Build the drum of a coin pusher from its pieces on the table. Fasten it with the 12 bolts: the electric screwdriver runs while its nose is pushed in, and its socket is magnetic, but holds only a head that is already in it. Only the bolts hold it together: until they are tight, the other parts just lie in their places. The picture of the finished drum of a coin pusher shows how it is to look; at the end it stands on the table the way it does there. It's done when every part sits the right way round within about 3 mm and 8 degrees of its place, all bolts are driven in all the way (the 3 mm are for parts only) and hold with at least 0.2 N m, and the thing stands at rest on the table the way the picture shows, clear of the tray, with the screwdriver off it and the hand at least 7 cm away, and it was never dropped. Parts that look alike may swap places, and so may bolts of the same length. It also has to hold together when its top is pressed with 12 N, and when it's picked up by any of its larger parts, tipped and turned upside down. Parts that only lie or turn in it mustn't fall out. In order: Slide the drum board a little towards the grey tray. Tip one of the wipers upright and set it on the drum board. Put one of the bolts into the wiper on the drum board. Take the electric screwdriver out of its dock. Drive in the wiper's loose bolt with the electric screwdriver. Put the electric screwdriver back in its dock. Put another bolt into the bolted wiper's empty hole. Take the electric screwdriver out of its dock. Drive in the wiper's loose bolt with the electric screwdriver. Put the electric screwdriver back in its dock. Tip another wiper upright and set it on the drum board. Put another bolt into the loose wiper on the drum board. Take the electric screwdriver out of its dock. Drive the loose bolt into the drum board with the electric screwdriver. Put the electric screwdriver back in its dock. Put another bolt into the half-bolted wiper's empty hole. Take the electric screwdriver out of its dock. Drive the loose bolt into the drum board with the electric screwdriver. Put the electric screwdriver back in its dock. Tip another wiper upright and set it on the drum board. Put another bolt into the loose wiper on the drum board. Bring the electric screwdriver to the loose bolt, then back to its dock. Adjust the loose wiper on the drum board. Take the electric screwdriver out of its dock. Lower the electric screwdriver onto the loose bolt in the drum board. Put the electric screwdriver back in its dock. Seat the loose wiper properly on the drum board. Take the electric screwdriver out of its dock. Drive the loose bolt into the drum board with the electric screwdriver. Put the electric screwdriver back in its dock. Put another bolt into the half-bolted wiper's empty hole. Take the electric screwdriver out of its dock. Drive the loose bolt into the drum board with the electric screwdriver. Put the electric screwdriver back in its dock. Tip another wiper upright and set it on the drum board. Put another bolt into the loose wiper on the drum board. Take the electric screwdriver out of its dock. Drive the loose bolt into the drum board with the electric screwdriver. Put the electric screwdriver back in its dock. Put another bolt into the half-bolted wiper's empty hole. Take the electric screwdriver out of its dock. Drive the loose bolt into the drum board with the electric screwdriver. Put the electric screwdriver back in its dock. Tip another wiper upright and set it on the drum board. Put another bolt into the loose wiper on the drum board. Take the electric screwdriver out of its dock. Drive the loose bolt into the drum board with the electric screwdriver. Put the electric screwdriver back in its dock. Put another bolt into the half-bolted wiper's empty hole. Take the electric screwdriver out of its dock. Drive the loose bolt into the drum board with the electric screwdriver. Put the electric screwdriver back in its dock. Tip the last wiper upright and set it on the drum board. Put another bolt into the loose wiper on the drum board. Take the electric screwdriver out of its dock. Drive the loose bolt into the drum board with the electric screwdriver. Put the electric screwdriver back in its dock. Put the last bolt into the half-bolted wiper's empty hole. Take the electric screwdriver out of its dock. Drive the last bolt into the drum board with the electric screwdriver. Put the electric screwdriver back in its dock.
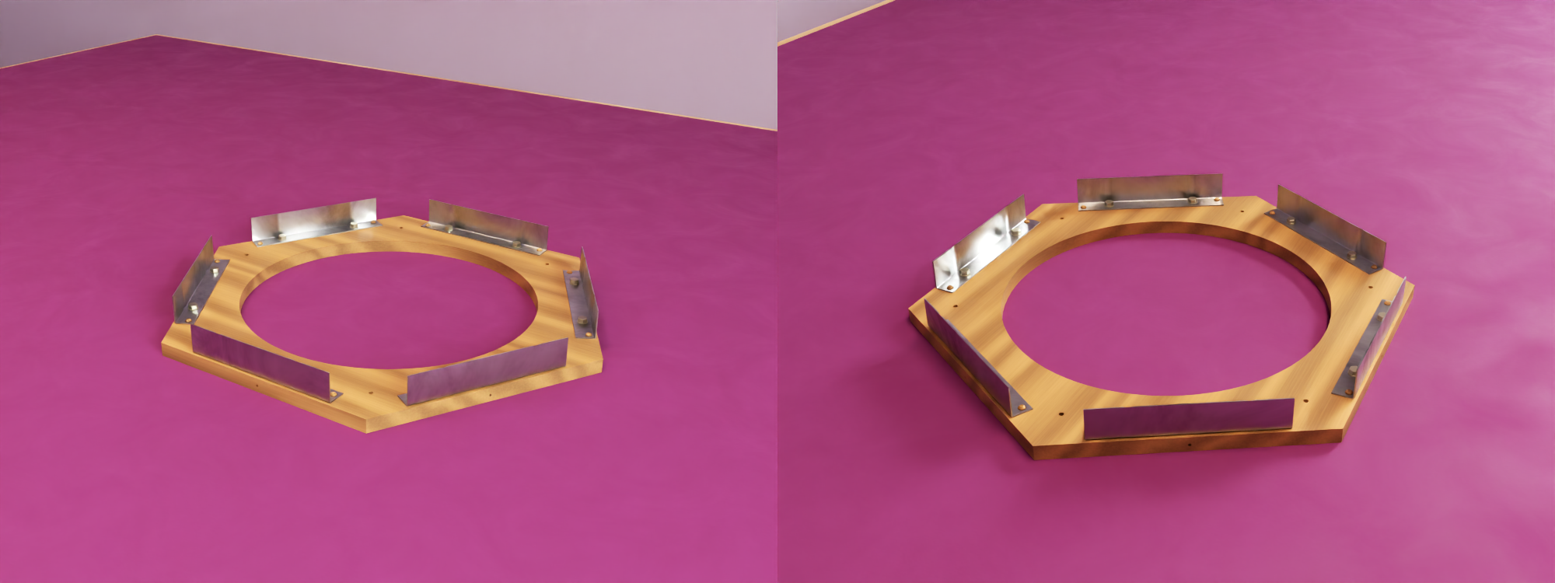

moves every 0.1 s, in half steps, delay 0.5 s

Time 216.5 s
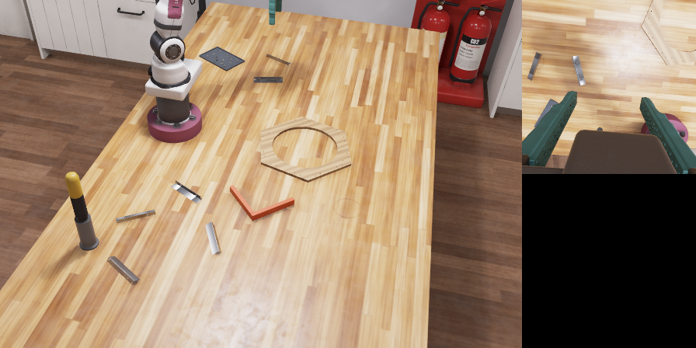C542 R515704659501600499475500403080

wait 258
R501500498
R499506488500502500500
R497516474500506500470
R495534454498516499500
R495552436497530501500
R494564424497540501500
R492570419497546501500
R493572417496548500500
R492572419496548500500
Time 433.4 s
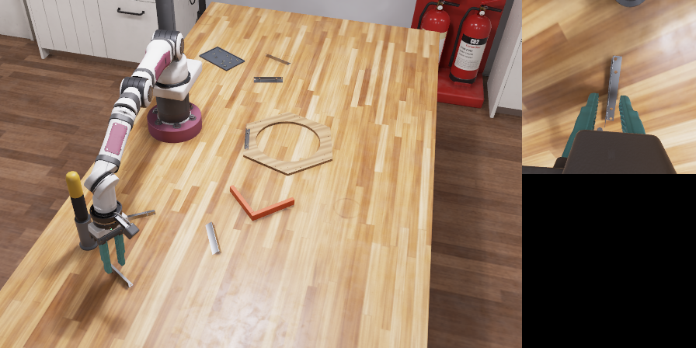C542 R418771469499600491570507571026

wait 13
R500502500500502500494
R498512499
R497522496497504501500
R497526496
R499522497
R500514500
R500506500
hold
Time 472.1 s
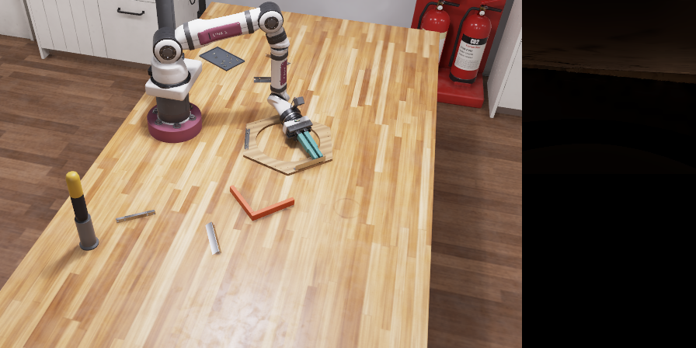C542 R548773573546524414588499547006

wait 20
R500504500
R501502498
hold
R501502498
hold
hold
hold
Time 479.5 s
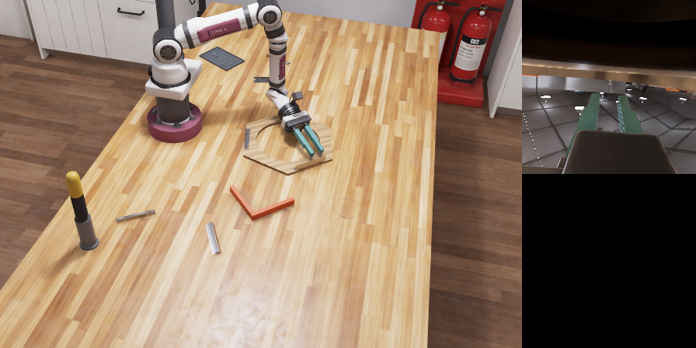C542 R547768576546524414588499547022

hold
hold
hold
hold
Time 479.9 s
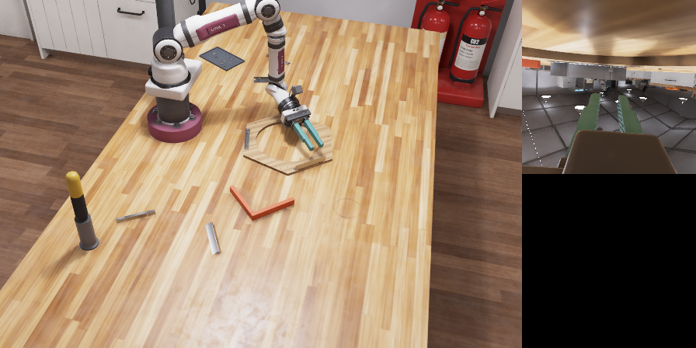C542 R546765576546524414588499547022

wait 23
R489494495
R473486487500502500500
R445482476504518497500
R421480465510540494534
R407480458513560491500
R405480457515572487500
R406482460518576484500
R408482461517576482500
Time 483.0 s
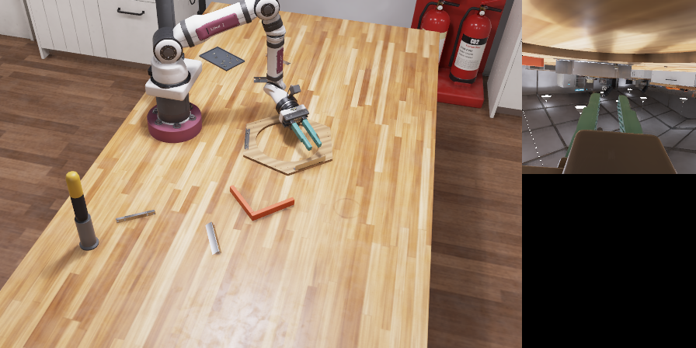C542 R543764575545524414589498546022

R411482460518576480500
R412482461517576479500
R412484461514576476500
R410484462513576473500
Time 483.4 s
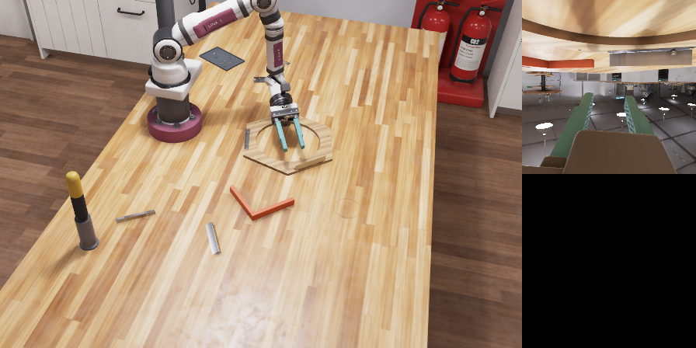C542 R524759566509531405599488505054

R410484462512574470500
R412484463510572469500
R412484461506572468500
R412484461503572466500
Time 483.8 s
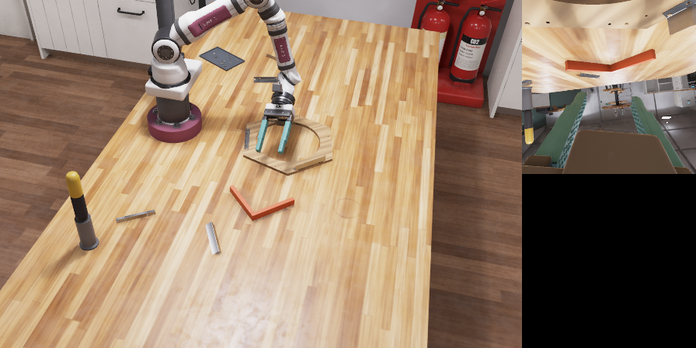C542 R506756557467544417586477454056

R412484461501572465500
R412486463497570463500
R412484461496568463500
R411482458491568463500
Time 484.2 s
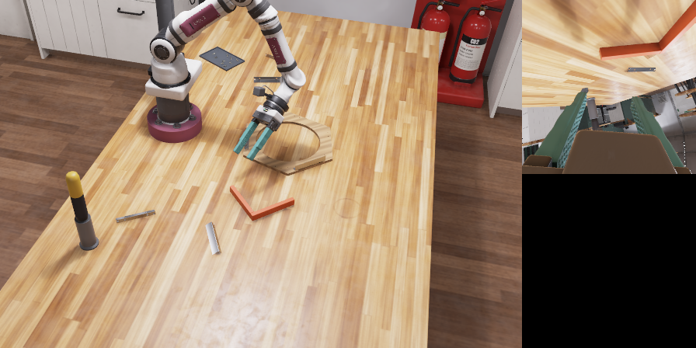C542 R490753550444558441551469420056

R411482458488570464500
R412484461486570465500
R412484461481568465500
R411484458479566466500
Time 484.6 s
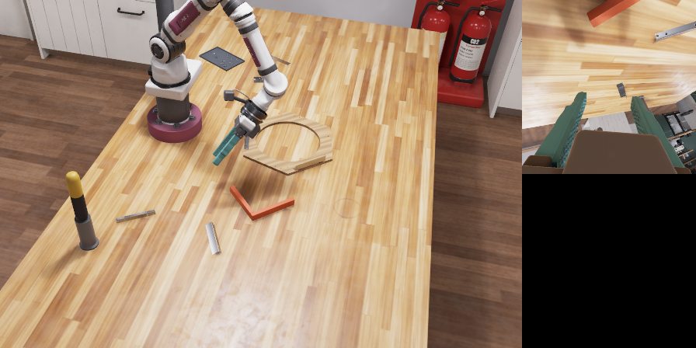C542 R471750542439575473498464407056

R411484458475566468500
R412484456472566469500
R410484455469566472500
R408482456468566474500
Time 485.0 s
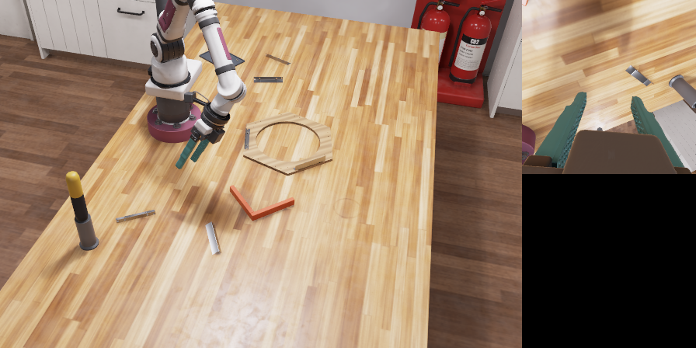C542 R450746533457590496440468427056

R406482456465566475500
R403484452464566478500
R400486450468556483500
R401488447476542489500
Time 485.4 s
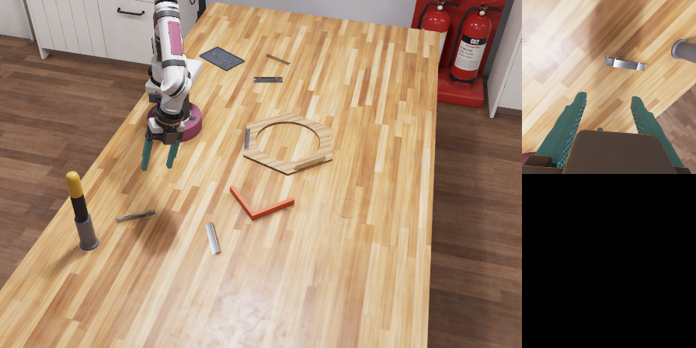C542 R432743525478597495408478468056

R417502432485524495500
R444522418
R463526418
R474518428
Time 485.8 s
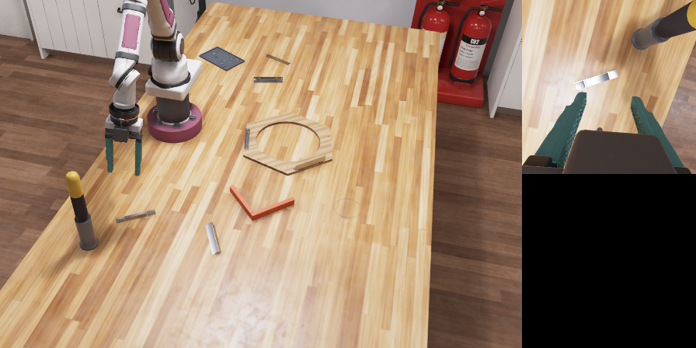C542 R413740516490597480402493517056

R483510448
R488506464
R494502480
R496500489
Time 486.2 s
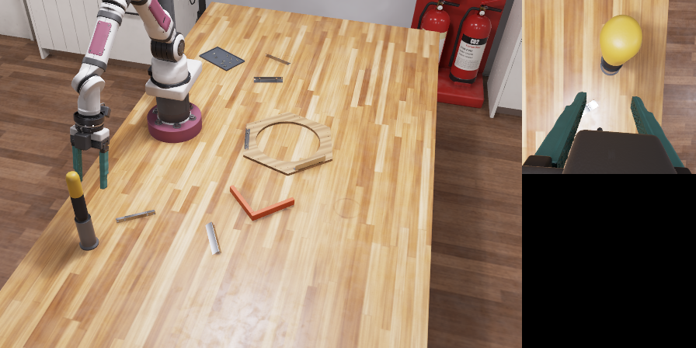C542 R398742502491596474405500531056

hold
R499500497497500501460
R501500498500500500460
R500500500500500500460
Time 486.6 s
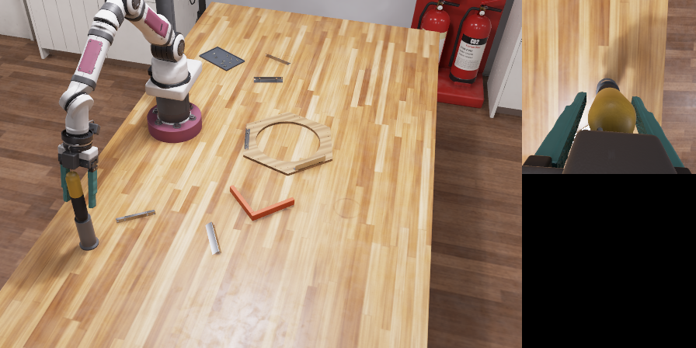C542 R395744493491596473405499531056

hold
R500500500500500500460
R498500499500500500490
R498500499500500500490
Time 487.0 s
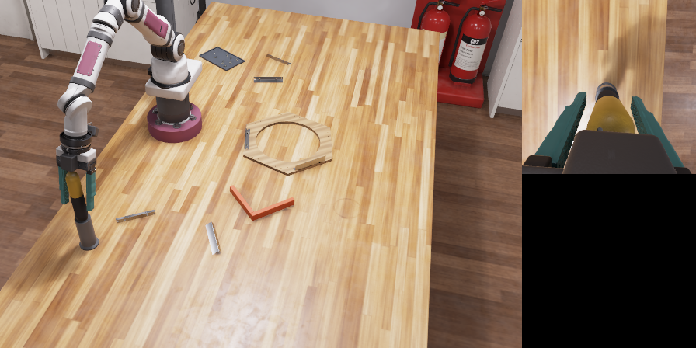C542 R394744492490596472405499531056

R498500499499500502490
hold
hold
hold
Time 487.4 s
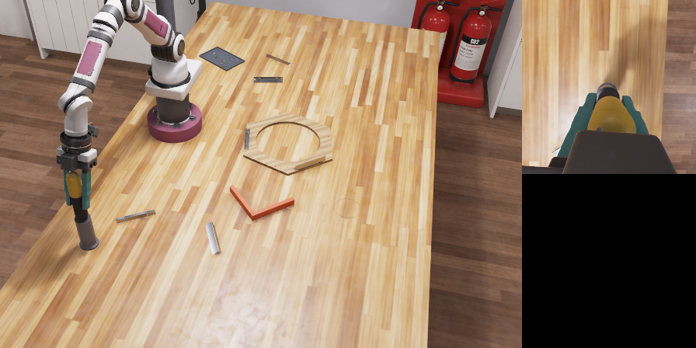C542 R395744492491596473405500531031

hold
hold
hold
hold
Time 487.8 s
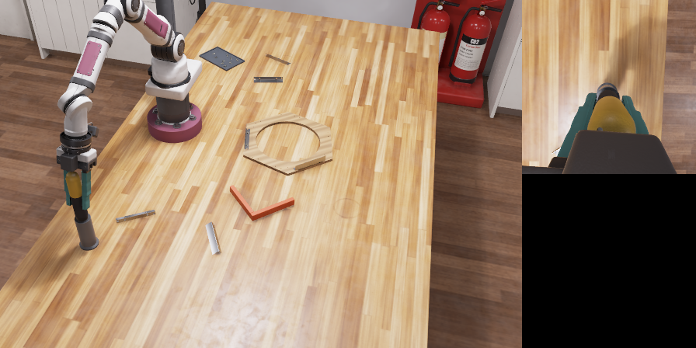C542 R395744492491596472405500531031

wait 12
R498498499
R497484501
R497464501
R500438500
R501418498
R501420498
R500432500
R502446501
R504460502
R515474505
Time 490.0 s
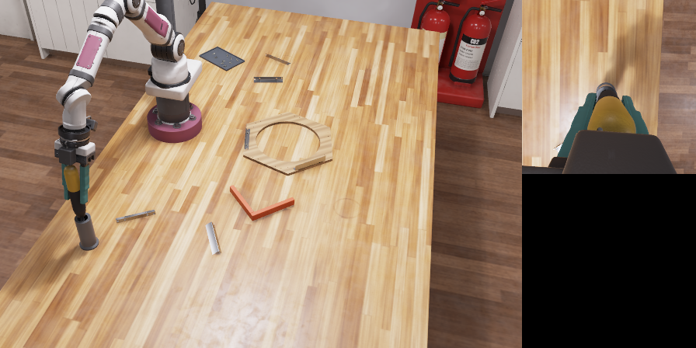C542 R394738492490596472405499531031

R529488514
R544496523500498500500
R554500530501496498500
R572502539503492499500
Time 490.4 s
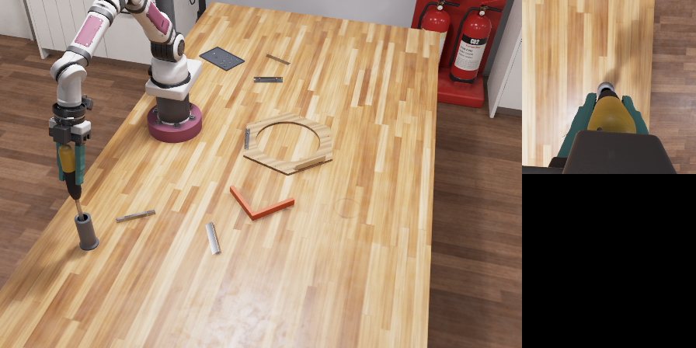C542 R394723492490596472405499531031

R587502546503488499500
R596502550503486499500
R600506552504484497500
R600506554505482498500
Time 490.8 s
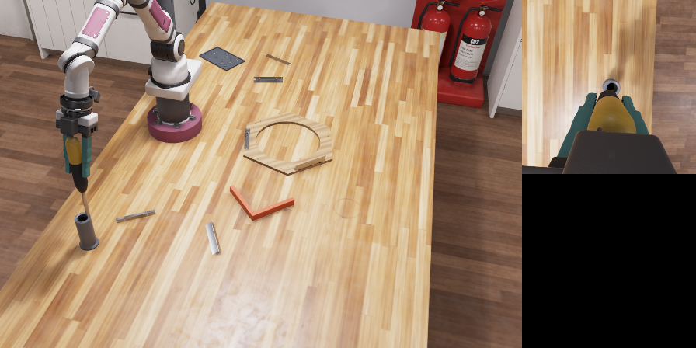C542 R401720495490595472405499530031

R599506553504482497500
R600506552504484497500
R600506552503484499500
R599506553503484499500
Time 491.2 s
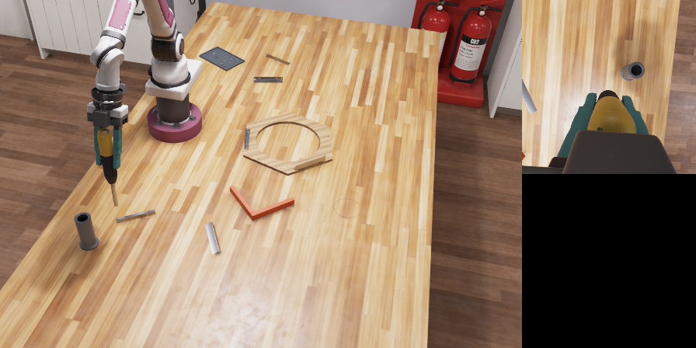C542 R419721505492596472403498523031

R599506553503482499500
R599506553503482499500
R600508556501482498500
R600508556502484496500
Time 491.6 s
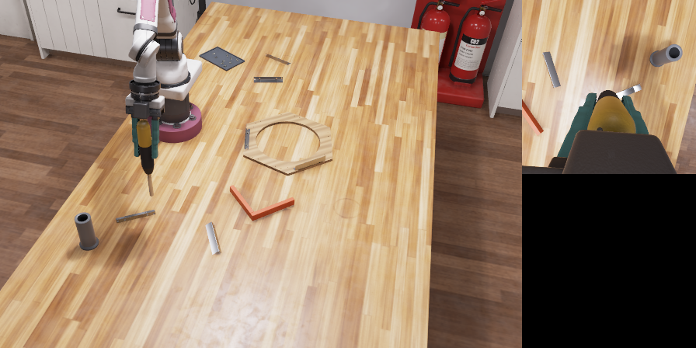C542 R439723515495596472401498511031

R600508554502484496500
R601508552501482498500
R603508553501482498500
R600508554501482498500
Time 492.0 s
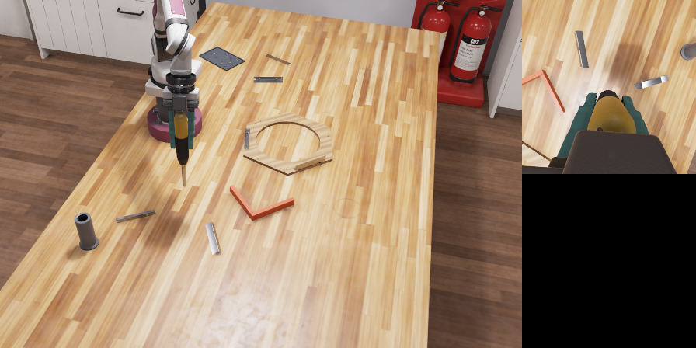C542 R459724526497596472400497499031

R600508556502482496500
R600510556502482496500
R600512556501482498500
R600512554501482498500
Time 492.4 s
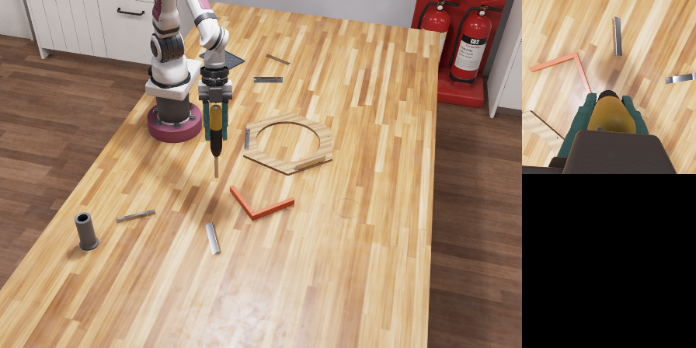C542 R480726537501596472401497487031

R600510556502482496500
R598510555502482496500
R598510555499482497500
R599512553499482497500
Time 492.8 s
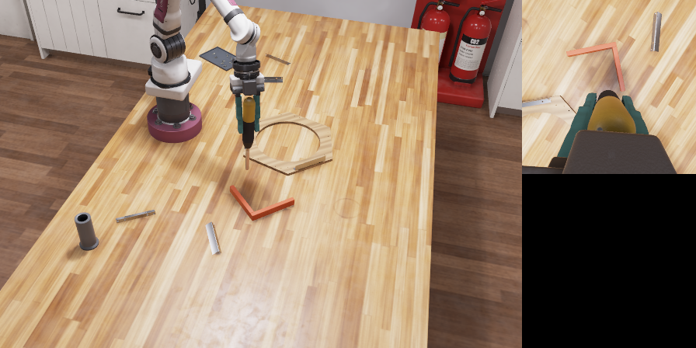C542 R500728548505596472403498475031

R598512555500484496500
R589514551502488496500
R577514543501492498500
R550518526
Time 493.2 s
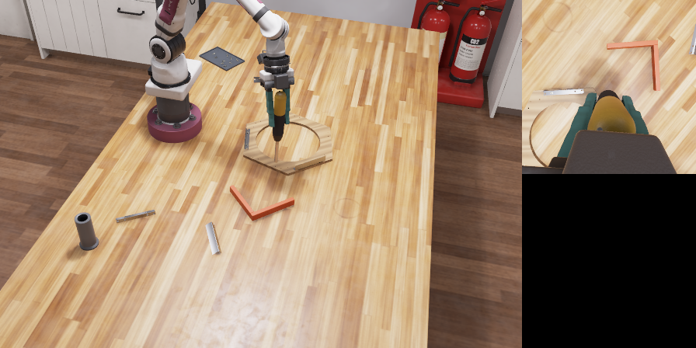C542 R520731559508596473407498464031

R525522512
R509516504
R504506502501500498500
hold
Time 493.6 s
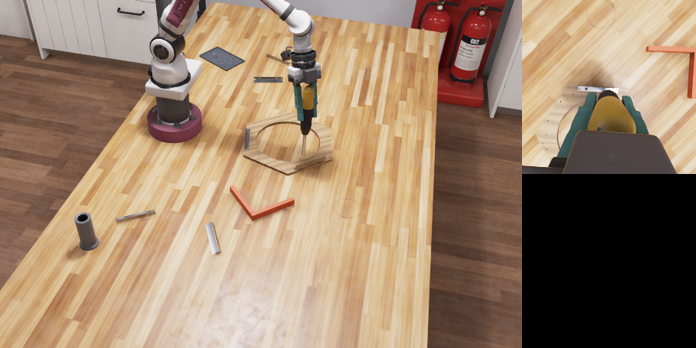C542 R539734570512596473411498455031

hold
hold
hold
hold
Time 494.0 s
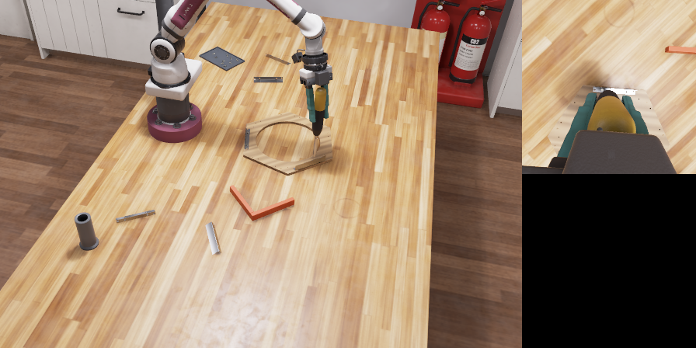C542 R544737572513596473411499454031

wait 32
R500500500
R508508502
R516518503
R516520503
R508510502
hold
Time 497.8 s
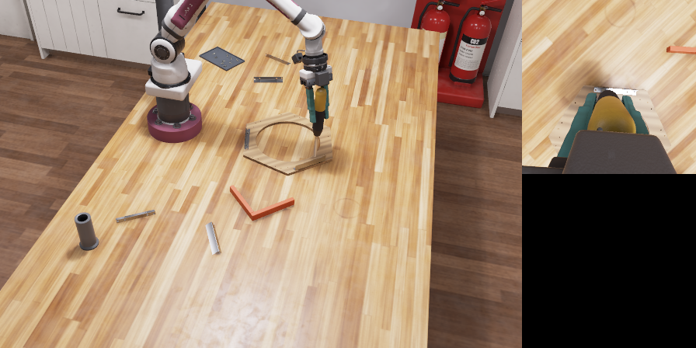C542 R544738572513596474411500454031

hold
hold
hold
hold
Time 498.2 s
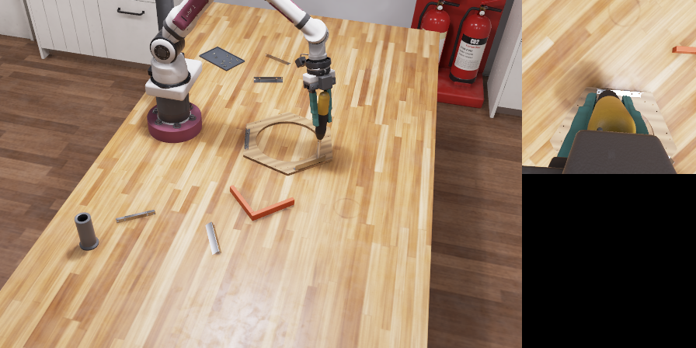C542 R547741572513596474411499454031

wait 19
R500498500501500498500
R498498499
hold
hold
hold
hold
hold
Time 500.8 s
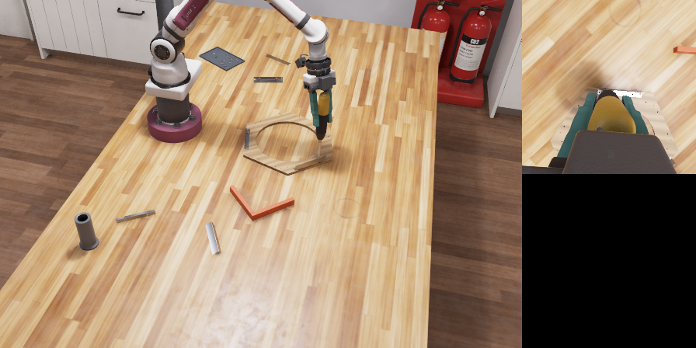C542 R547741572514596474411500454031

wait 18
R500500500
R500504500
R500506500
R500504500
hold
hold
hold
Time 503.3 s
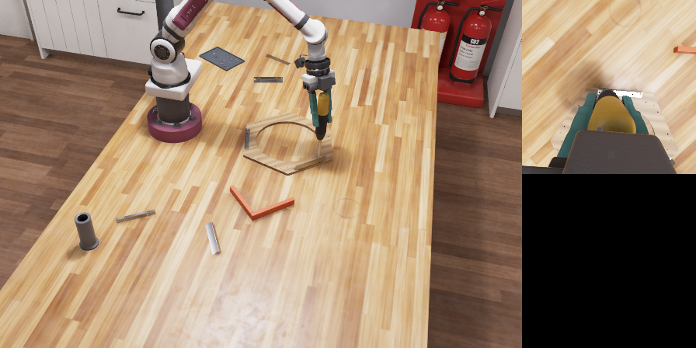C542 R547741572514596474411500454031

hold
hold
hold
hold
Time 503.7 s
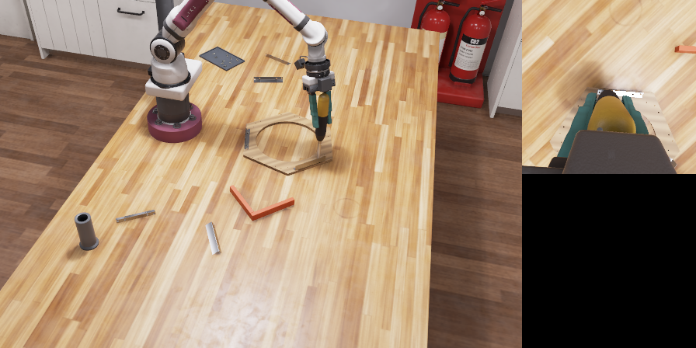C542 R547742572514596474411501454031

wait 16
R500502500
R500504500
R500508500
R500510500
hold
hold
hold
hold
hold
R500506500
hold
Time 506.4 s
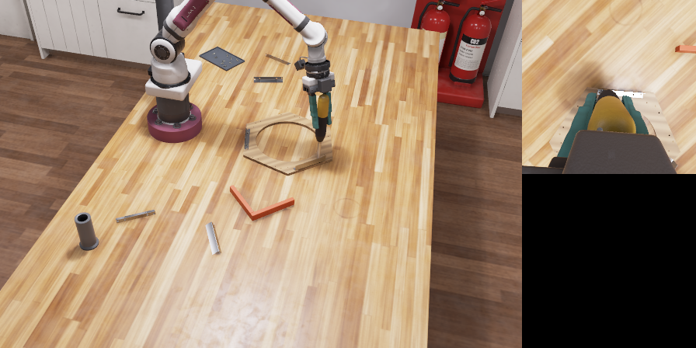C542 R547743572514596474411500454031

hold
hold
R500506500
hold
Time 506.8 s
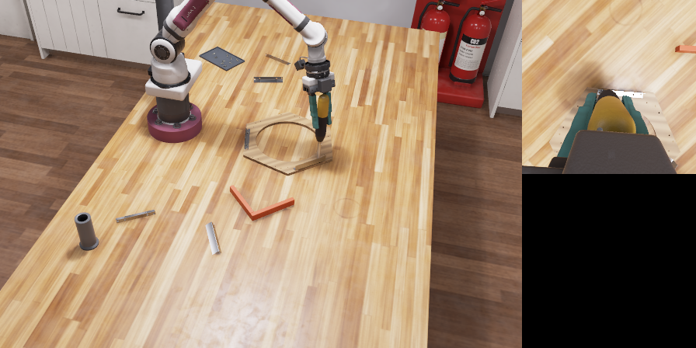C542 R547743572514596474411500454031

hold
R500506500
hold
hold
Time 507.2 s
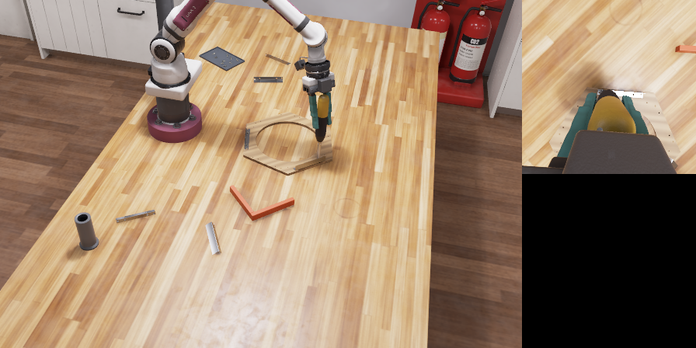C542 R547743572514596474411500454031

hold
hold
R500506500
hold
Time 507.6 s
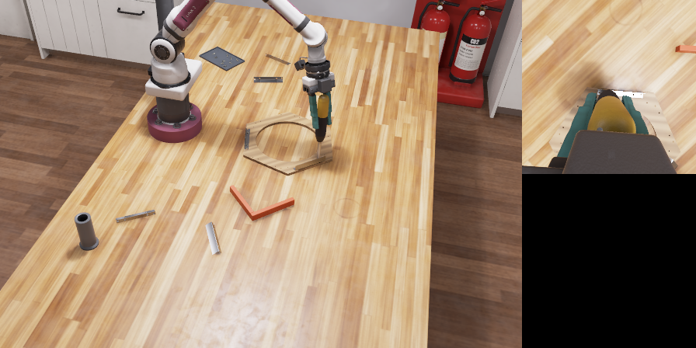C542 R547743572514596474411500454031

hold
R500506500
hold
hold
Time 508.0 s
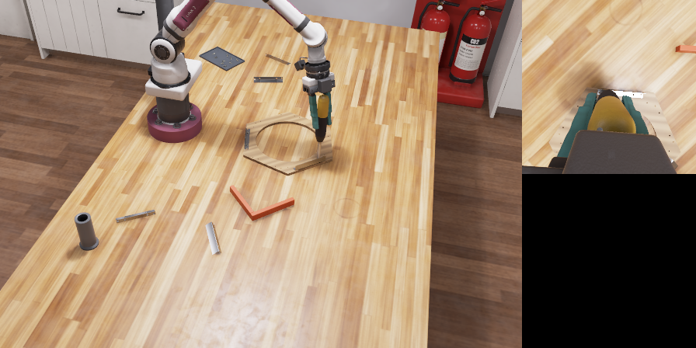C542 R547743572514596474411500454031

R500506500
hold
hold
R500506500
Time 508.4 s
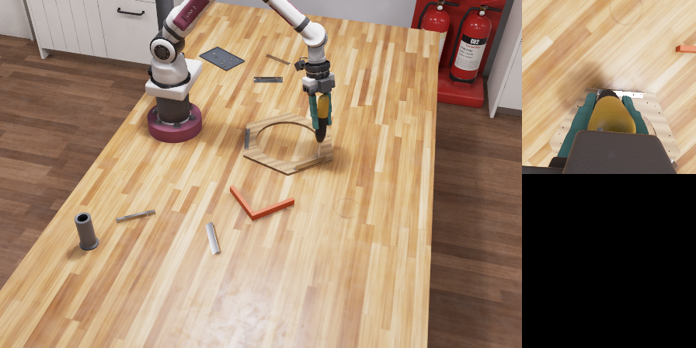C542 R547743572514596474411500454031

hold
hold
R500506500
hold
